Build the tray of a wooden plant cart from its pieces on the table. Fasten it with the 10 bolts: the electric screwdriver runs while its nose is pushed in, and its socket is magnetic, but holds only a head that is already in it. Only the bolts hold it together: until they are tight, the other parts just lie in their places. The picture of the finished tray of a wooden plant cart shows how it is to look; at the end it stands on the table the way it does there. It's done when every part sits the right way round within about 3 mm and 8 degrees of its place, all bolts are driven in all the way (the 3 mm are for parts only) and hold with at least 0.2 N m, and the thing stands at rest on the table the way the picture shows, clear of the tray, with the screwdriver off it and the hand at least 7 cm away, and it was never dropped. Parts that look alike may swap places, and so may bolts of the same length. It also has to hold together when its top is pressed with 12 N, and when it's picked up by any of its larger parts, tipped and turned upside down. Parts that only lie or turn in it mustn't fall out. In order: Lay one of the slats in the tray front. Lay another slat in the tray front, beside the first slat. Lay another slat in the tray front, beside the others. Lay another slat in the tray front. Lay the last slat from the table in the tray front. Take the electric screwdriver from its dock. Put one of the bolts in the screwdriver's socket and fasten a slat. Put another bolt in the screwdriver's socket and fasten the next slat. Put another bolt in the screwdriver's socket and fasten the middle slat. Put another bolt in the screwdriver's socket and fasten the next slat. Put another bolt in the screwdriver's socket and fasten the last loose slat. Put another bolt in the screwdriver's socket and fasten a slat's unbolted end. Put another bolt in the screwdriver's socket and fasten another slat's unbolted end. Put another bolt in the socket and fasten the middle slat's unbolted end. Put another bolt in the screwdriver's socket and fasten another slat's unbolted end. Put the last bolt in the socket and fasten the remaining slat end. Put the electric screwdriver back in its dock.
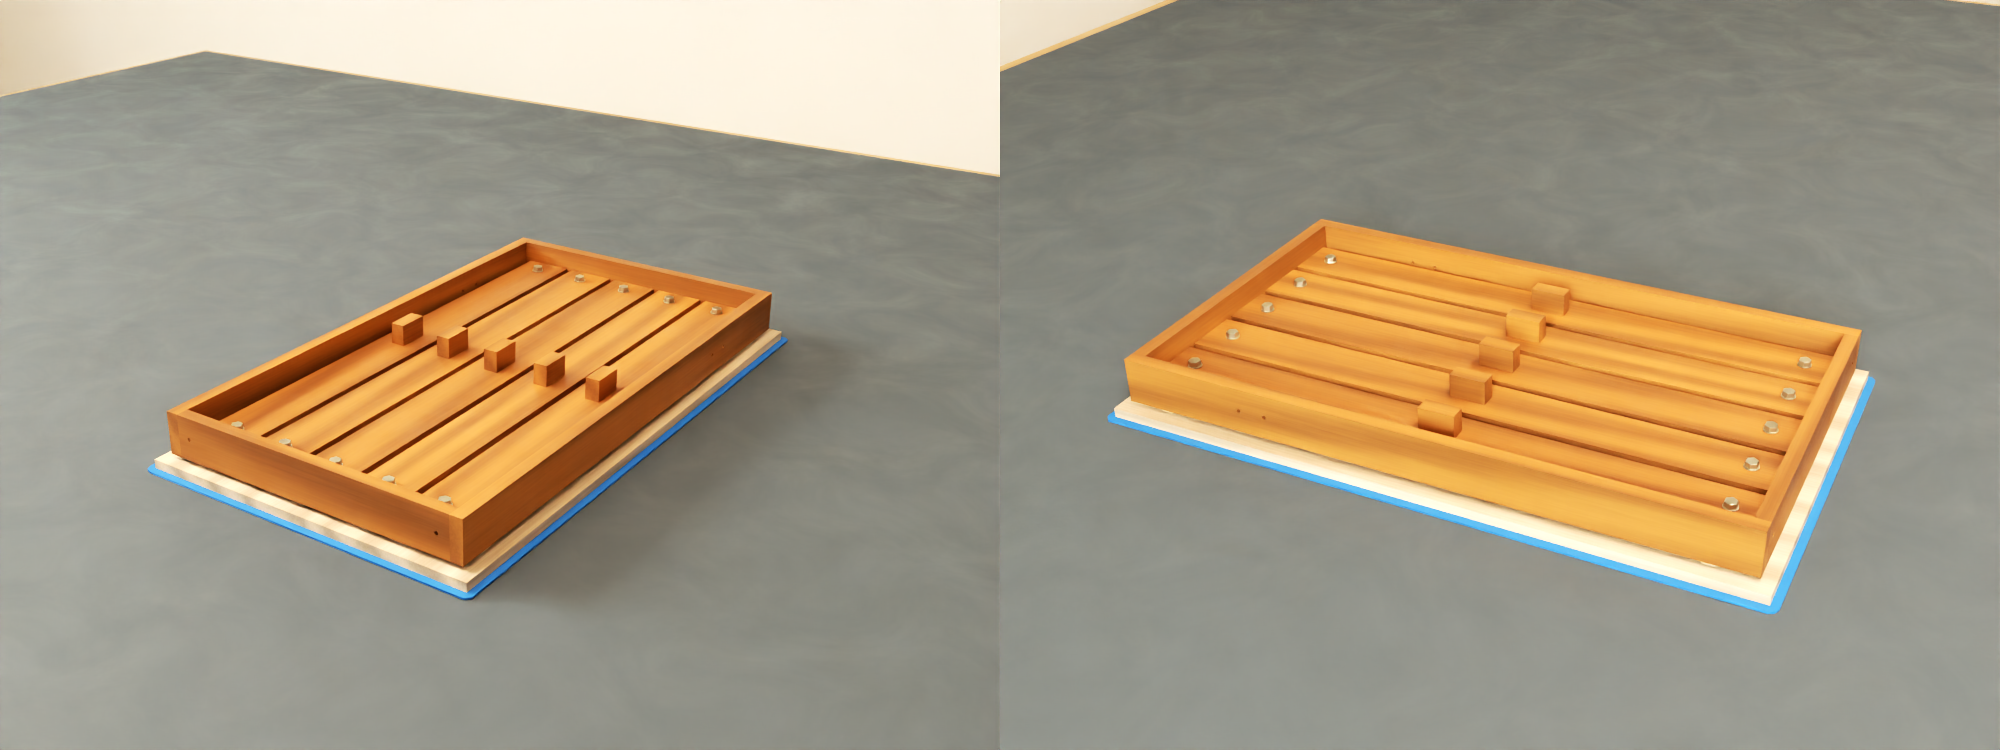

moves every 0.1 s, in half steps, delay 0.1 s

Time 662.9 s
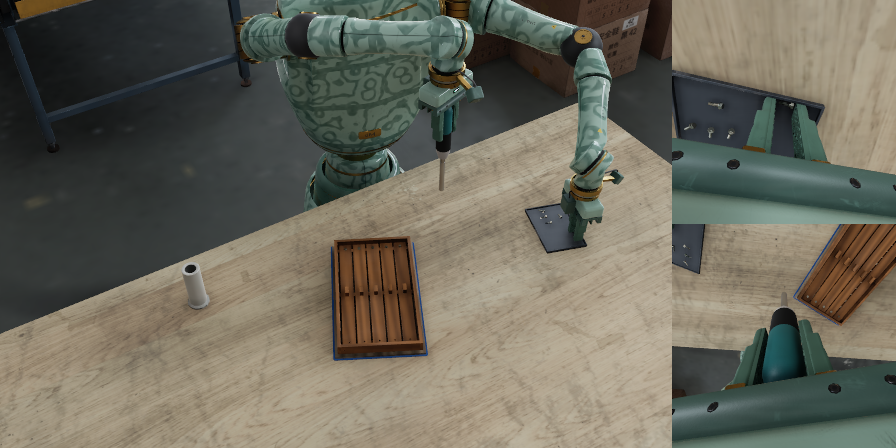C544 R537757580501600500430501429031e471713608 L617842590499600500520500402019e622758657

L499500502500500500495
hold
L500498500500500500495
hold
L497498501
L495496502
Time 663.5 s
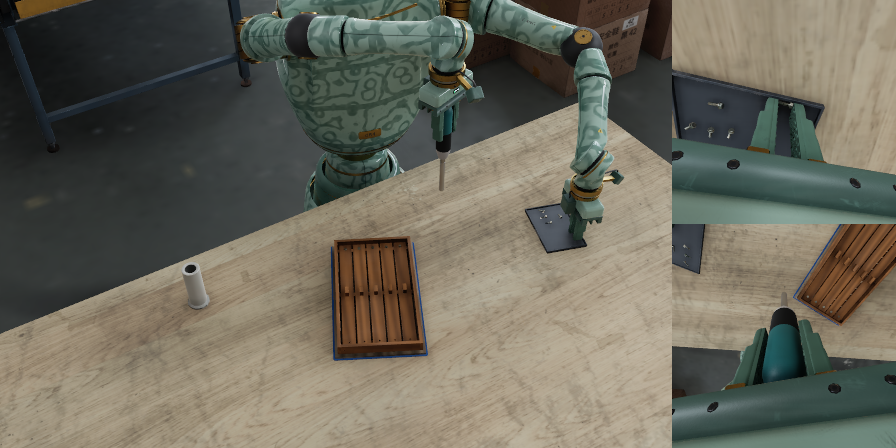C544 R537757580501600500430501429031e471713608 L617842590499600500520500402014e622758657

L491496500
L482496496
L477498496
L484500497
L492500499
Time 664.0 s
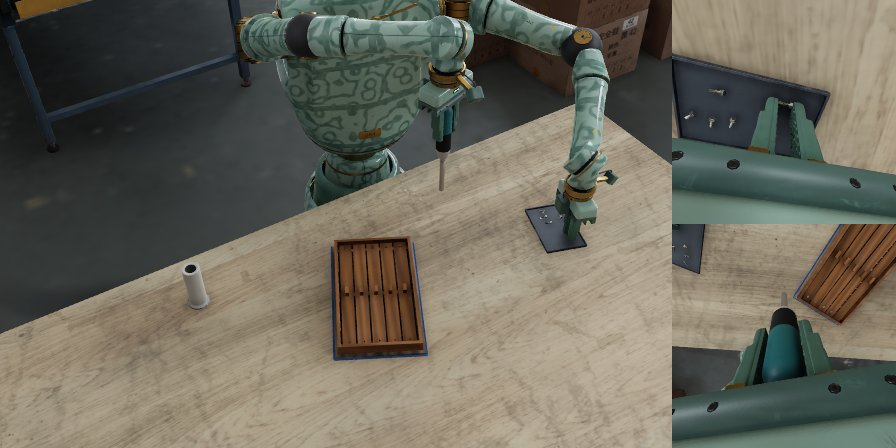C544 R537757580501600500430501429031e471713608 L613842589499600500520500402014e622758656

L497500501
L499500502500500500514
L499498502500500500505
hold
hold
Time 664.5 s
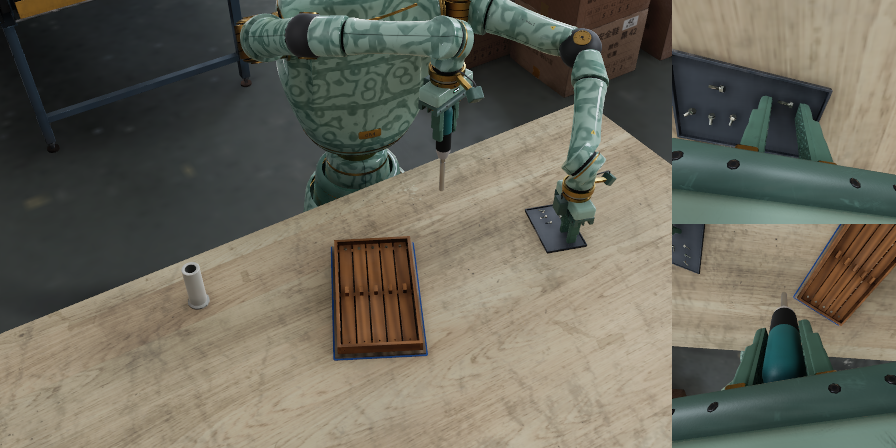C544 R537757580501600500430501429031e471713608 L613842589499600500520500402019e621758655

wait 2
L500496500
L500490500
L499484502500508500500
L501484503500522500500
L501486503500538500503e503492503
